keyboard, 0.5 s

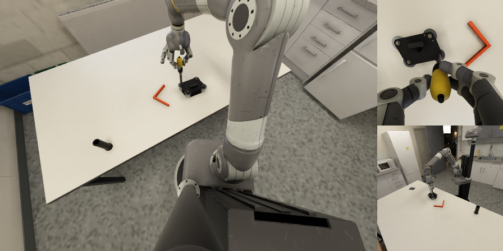R -52 530 600, -3 100 1, -98 -3 -18, 21, tips 0 -24 175, 30 7 177, 0 20 177, -30 94 177. Base. Head 5 68. Camera 757, 0 93 37, 100 0 0

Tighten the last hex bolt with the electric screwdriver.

> f5 x15
